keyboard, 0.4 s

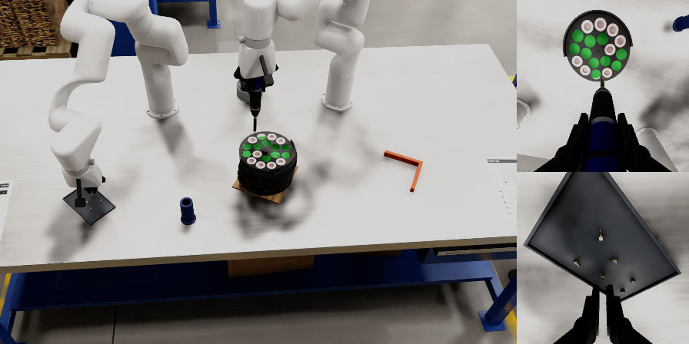R -504 1292 1059, -1 97 25, -100 1 -5, 8. L 11 1004 1217, -1 100 -1, -94 -1 -34, 34. Camera 1337, 1 75 66, 100 -2 0

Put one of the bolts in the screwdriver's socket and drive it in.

L> f5 w1 x34
